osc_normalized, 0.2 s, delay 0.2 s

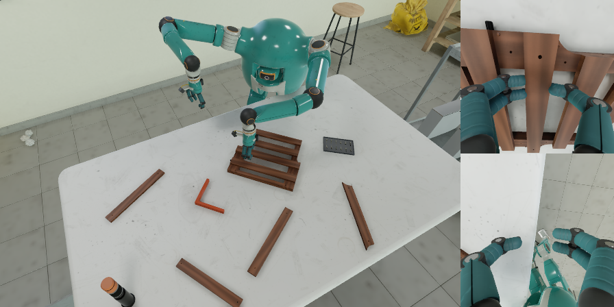R 439 -300 123, 0 -1 -100, -58 -82 1, 44, tips 0 -31 130, 12 30 131, -12 30 131. L 594 32 25, 0 7 -100, -100 4 1, 30, tips 0 25 129, 12 -22 130, -12 -22 130. Base. Camera 1446 227 1065, -61 -21 -77, -31 95 -1

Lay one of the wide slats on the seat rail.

[0.000, 0.000, 0.000, 0.000, 0.000, 0.000, 0.30, 0.000, 0.000, 0.000, 0.000, 0.000, 0.000, 0.000, 0.000, 0.000, 0.003, 0.001, -0.003, -0.010, -0.001, -0.001, 0.76, 0.000, 0.000, 0.000, 0.000, 0.000, 0.000, 0.000, 0.000, 0.000, 0.000, 0.000, 0.000]
